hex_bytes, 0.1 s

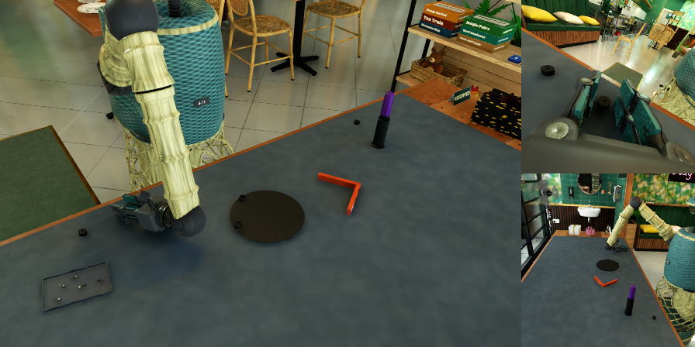R -350 800 865, -84 27 47, 49 0 87, 33. Camera 830, 2 61 79, 100 -3 0

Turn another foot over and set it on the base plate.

800800800800800800E2A
